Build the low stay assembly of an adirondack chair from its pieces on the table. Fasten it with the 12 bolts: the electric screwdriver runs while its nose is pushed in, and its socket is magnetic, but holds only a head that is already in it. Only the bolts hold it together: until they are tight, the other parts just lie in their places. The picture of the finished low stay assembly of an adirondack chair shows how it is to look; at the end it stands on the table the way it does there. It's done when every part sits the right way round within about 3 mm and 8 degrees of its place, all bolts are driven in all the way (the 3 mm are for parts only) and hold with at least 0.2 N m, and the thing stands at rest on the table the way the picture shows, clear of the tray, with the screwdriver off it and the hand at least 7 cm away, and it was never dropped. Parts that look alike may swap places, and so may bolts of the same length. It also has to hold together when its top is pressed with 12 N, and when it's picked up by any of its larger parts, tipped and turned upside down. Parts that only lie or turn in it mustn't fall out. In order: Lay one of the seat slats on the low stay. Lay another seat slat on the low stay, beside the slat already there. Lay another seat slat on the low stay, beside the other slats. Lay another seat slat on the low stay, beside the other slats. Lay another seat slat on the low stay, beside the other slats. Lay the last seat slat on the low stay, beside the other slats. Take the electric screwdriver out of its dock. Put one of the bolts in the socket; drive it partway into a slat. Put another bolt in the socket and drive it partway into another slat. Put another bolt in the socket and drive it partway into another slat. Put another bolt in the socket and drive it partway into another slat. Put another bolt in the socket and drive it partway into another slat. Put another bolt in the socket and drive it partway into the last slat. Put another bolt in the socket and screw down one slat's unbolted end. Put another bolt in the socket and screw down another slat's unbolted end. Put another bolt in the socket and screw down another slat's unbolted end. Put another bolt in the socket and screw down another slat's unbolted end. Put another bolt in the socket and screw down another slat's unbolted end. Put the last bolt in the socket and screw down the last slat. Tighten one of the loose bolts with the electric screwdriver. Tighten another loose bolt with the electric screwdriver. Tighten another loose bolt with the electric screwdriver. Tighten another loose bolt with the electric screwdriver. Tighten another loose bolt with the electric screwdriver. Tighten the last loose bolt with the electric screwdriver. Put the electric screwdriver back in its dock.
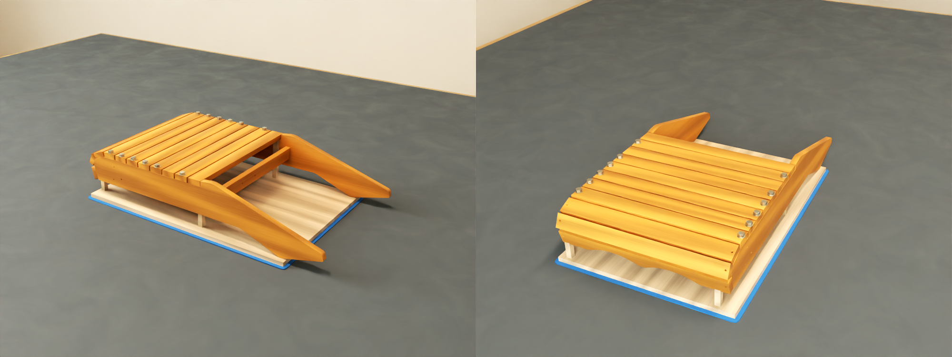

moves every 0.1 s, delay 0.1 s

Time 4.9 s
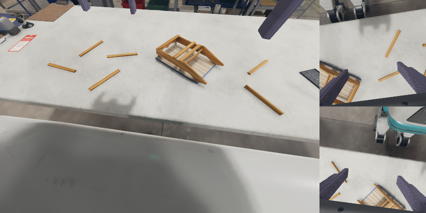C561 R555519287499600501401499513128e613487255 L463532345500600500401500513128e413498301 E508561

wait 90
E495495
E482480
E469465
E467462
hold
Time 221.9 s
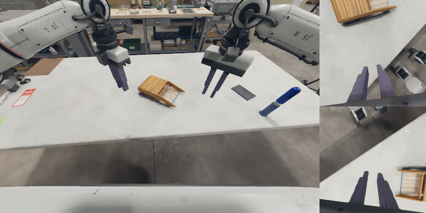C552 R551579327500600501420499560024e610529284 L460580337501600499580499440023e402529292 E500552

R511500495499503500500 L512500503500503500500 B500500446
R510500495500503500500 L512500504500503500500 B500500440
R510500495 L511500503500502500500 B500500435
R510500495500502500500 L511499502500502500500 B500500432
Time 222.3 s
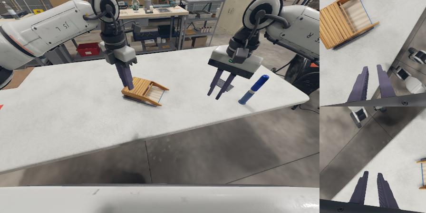C552 R556579325500600501423499563024e614530280 L466580339501600500577499437023e407528294 E500552

R508500496500502500500 L509500502500502500500 B500500428
R507500496500502500500 L508500502501502500500 B500500425
R506500496 L507500502501502500500 B500500422
R505500497500501500500 L506500501 B500500420
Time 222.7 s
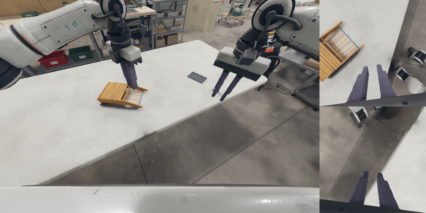C552 R560579323499600501425499566024e617530277 L470580340501600499576499434023e411528296 E500552

R504500497 L505500501500501500500 B500500419
R503500498499501500500 L504500501 B500500418
R502500499 B500500418
B500500419
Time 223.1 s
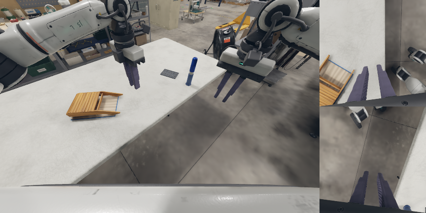C552 R562579322499600501426499567024e618530276 L472580340501600499574499433023e413528297 E500552

B500500420
R498500500 L499500499 B500500422
R497500501 L497500499 B500500424
R496500502500499500500 L495500499501499500500 B500500427
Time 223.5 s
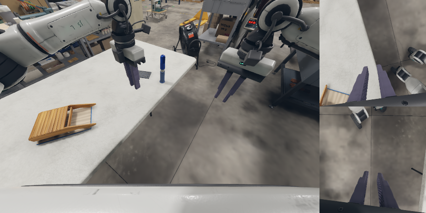C552 R562579322499600501426499567024e618530276 L472580340500600499574499433023e413528297 E500552

R495500503 L494500499 B500500431
R494500503500499500500 L493500499500499500500 B500500435
R494500503500498499500 L492500498500498500500 B500500440
R493500504500498499500 L492500498500498499500 B500500445
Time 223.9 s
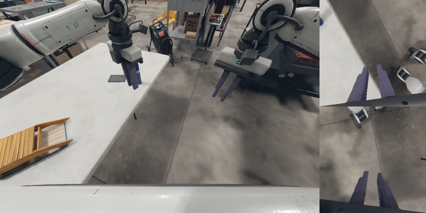C552 R560579323499600501425499566024e617530277 L470580340500600500575500434023e410528296 E500552

R491499505500498500500 L490500498500498499500 B500500450
R491499505500497500500 L490500497500497500500 B500500456
R490500505500497500500 L489500497500497500500 B500500463
R489500505500498500500 L487500497500498500500 B500500470
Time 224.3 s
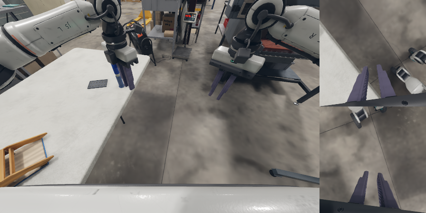C552 R556579325499600500422499563024e614530281 L466580339501600500578499437023e407528294 E500552

R488500505500497500500 L487500496500497500500 B500500476
R488500506501497500500 L487500496500497500500 B500500483
R488500506501497500500 L487500496500497500500 B500500490
R487500505500497500500e490496507 L486500495500497500500 B501500496
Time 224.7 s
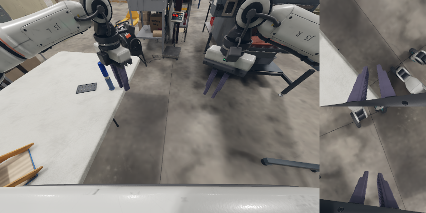C552 R551579327499600501420499560024e610530284 L460580337501600500580500440023e402529292 E500552

R488500505500497500500 L487500495499497500500e490499494 B506500500
R492499504500498500500e493498505 L491500497499498500500 B513500501
R495500503 L495500500500499500500 B522500500
R498502502 B530500500
